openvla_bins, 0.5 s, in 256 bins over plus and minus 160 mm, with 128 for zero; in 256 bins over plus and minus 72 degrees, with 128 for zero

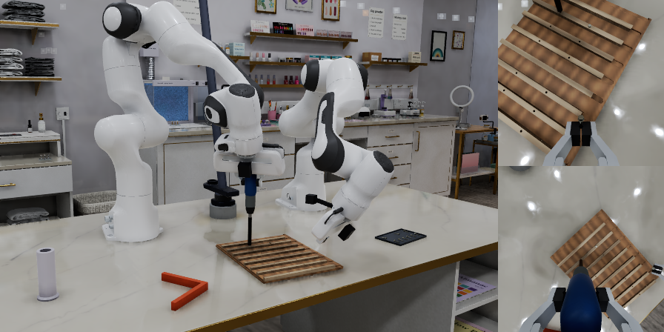R 5 44 1460, 8 86 50, 96 7 -27, 35. L 204 201 1413, -50 77 40, 53 -10 84, 2. Camera 509, 1 -98 -17

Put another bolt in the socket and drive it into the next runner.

128 128 128 128 128 128 1 68 138 91 142 119 140 10
